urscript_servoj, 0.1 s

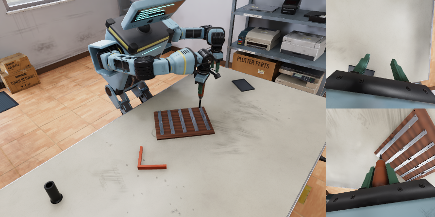R joints 129 8 -95 74 106 -86 51, 534 21 156, -11 9 -99, 25 -96 -12, 31. L joints 96 67 -57 122 87 -103 112, 425 330 133, -1 0 -100, -86 51 1, 60. Torso joints 353. Base. Camera 1162 -928 851, -57 58 -59, 74 67 -5
servoj([2.2444, 0.1323, -1.6549, 1.2917, 1.8540, -1.5041, 0.8902]) # right
rq_move(184) # right
servoj([1.6687, 1.1718, -0.9969, 2.1349, 1.5208, -1.7969, 1.9479]) # left
rq_move(116) # left
set_torso([0.353])
set_base([0.000, 0.000, 0.0000])

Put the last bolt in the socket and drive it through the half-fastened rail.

servoj([2.2419, 0.1290, -1.6544, 1.2934, 1.8535, -1.5025, 0.8940]) # right
rq_move(255) # right
rq_move(118) # left
set_base([0.000, 0.000, 0.0001])
